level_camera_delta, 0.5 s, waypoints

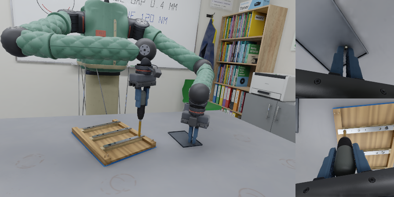R -12 190 709, 0 100 0, -66 0 -75, 31. L 220 346 733, -2 100 -2, 88 1 -48, 7. Camera 362, 2 23 97, 100 -7 0

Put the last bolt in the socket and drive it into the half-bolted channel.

R500505500500500500469 L500502500500500500499
